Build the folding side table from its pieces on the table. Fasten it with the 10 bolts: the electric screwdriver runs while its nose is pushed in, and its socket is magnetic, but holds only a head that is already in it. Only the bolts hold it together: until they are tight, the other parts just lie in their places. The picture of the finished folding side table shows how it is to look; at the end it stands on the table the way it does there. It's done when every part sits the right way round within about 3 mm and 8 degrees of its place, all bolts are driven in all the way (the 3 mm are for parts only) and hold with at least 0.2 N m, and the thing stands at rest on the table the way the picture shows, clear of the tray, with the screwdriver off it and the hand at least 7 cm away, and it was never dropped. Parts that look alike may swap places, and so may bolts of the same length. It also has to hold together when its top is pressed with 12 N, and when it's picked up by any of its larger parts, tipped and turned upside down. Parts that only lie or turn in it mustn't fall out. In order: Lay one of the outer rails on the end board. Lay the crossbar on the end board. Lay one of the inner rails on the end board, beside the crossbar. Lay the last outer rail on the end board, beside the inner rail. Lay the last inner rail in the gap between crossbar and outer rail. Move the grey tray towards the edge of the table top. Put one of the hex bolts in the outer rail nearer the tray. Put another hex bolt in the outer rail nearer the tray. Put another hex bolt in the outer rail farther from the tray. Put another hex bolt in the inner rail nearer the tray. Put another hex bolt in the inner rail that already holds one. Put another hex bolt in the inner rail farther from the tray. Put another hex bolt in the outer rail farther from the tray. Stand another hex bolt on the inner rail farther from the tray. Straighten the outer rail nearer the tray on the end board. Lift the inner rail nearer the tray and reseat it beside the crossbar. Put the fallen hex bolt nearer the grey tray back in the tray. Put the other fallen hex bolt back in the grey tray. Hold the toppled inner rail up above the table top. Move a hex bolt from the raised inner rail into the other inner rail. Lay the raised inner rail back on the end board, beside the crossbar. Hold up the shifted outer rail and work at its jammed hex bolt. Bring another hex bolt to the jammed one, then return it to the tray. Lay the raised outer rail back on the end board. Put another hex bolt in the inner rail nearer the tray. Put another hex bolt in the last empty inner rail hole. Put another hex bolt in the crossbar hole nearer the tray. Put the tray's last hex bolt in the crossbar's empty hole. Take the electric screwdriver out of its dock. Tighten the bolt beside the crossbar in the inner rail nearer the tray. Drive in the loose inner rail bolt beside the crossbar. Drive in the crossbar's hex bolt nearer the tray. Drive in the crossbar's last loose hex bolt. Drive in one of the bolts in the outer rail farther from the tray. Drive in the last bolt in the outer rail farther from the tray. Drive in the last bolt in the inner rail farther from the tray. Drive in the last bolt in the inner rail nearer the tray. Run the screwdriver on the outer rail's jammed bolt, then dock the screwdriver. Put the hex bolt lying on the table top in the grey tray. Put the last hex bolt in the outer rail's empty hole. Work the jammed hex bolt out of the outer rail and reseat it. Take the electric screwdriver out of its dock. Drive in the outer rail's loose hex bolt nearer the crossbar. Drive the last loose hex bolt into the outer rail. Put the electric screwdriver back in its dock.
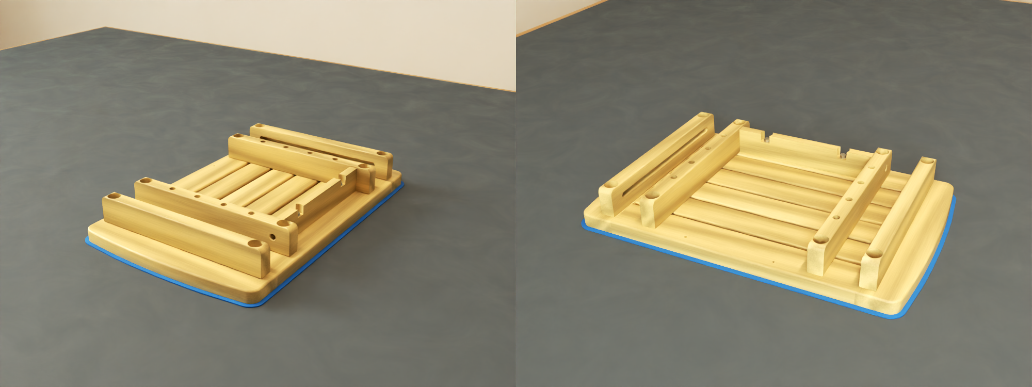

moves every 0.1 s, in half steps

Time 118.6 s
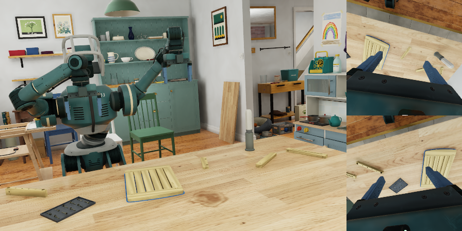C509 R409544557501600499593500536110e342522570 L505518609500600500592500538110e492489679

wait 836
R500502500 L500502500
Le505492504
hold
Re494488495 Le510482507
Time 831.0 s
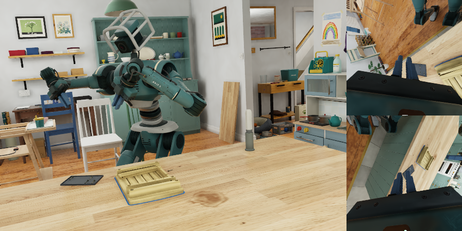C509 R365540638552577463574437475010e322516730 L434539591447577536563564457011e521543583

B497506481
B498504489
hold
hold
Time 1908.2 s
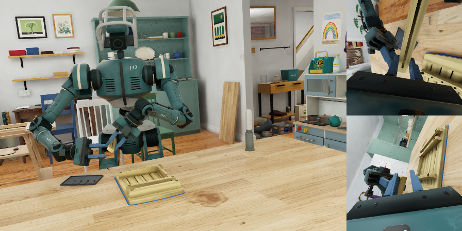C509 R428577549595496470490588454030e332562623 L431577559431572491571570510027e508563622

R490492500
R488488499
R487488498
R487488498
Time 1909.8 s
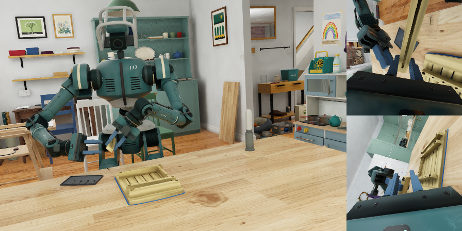C509 R423573548595496470489588454030e328558624 L430577559430571491571570509027e508563622

hold
hold
hold
hold
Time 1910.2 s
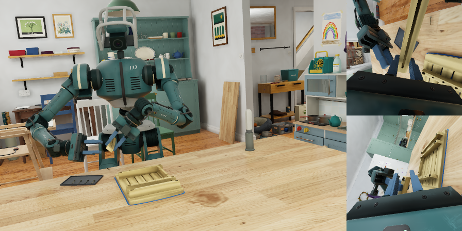C509 R423573548595496470489588454030e328558624 L430577559430571491571570509027e508563622

hold
hold
hold
hold
hold
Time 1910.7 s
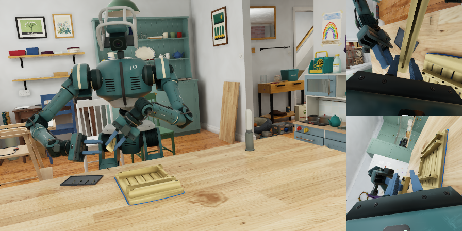C509 R423573548595496470489588454030e328558624 L430577559430571491571570509027e508563622

hold
hold
hold
hold
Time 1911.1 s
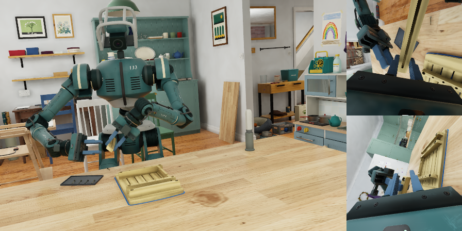C509 R423573548595496470489588454030e328558624 L430577559430571491571570509027e508563622

hold
hold
hold
hold
hold
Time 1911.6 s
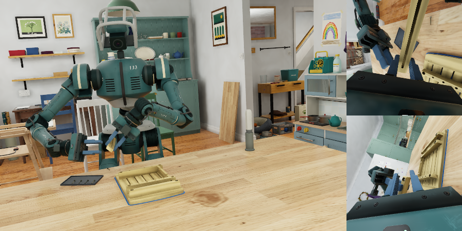C509 R423573548595496470489588454030e328558624 L430577559430571491571570509027e508563622

hold
hold
hold
hold
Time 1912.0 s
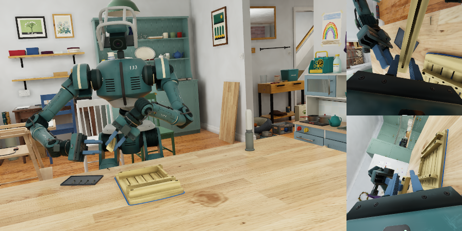C509 R423573548595496470489588454030e328558624 L430577559430571491571570509027e508563622

hold
hold
hold
hold
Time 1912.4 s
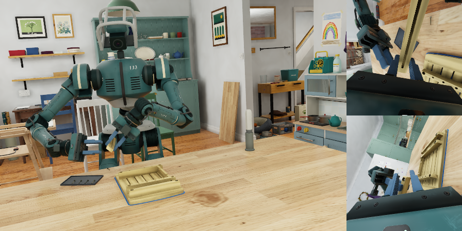C509 R423573548595496470489588454030e328558624 L430577559430571491571570509027e508563622

hold
hold
hold
hold
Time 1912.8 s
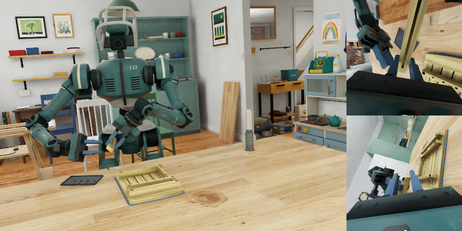C509 R423573548595496470489588454030e328558624 L430577559430571491571570509027e508563622

hold
hold
hold
hold
hold
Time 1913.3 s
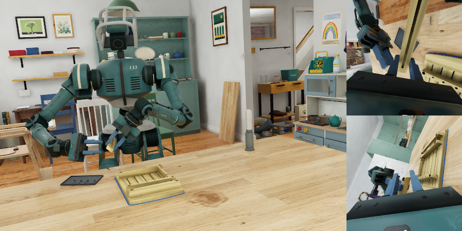C509 R423573548595496470489588454030e328558624 L430577559430571491571570509027e508563622

hold
hold
hold
hold
hold
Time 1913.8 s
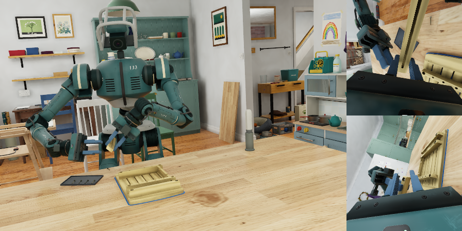C509 R423573548595496470489588454030e328558624 L430577559430571491571570509027e508563622

hold
hold
hold
hold
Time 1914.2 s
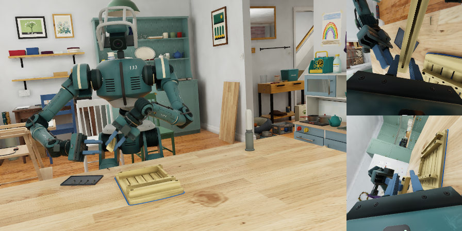C509 R423573548595496470489588454030e328558624 L430577559430571491571570509027e508563622

hold
hold
hold
hold
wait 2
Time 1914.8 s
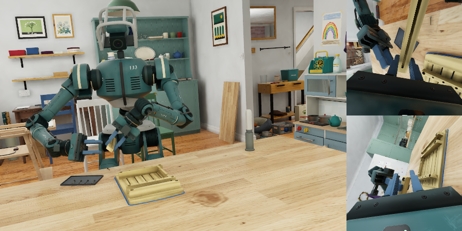C509 R423573548595496470489588454030e328558624 L430577559430571491571570509027e508563622

hold
hold
hold
hold
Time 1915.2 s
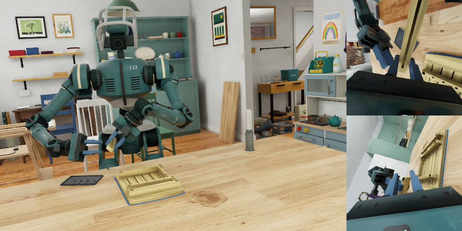C509 R423573548595496470489588454030e328558624 L430577559430571491571570509027e508563622

hold
hold
hold
hold
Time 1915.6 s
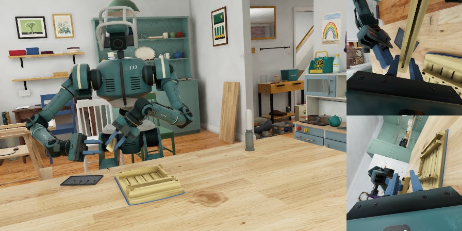C509 R423573548595496470489588454030e328558624 L430577559430571491571570509027e508563622

hold
hold
hold
hold
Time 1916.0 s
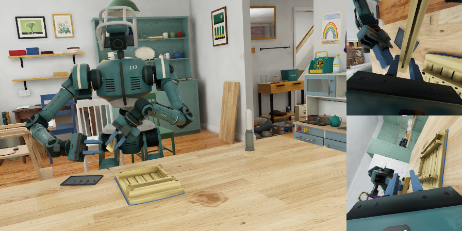C509 R423573548595496470489588454030e328558624 L430577559430571491571570509027e508563622

hold
hold
hold
hold
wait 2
